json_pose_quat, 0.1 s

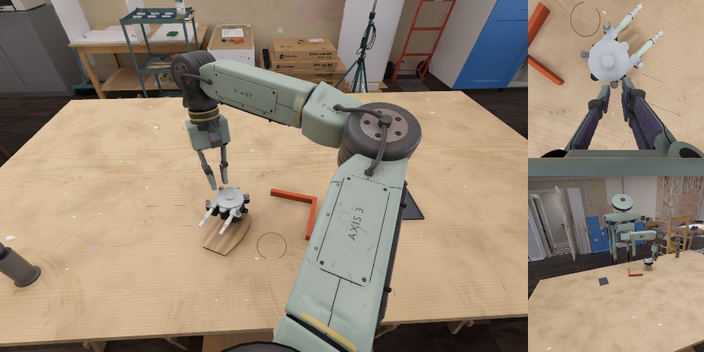R 701 91 119, -22 -8 -97, -36 93 0, 19. Base. Camera 239 -3 555, 73 -3 -68, -4 -100 0
{"arm": {"position": [0.701, 0.091, 0.119], "rotation": [0.114, 0.183, -0.976, 0.020], "gripper": 0.019}, "base": [0.000, 0.000, 0.000]}

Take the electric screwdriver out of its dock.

{"arm": {"position": [0.692, 0.111, 0.138], "rotation": [0.110, 0.183, -0.977, 0.021], "gripper": 0.059}}
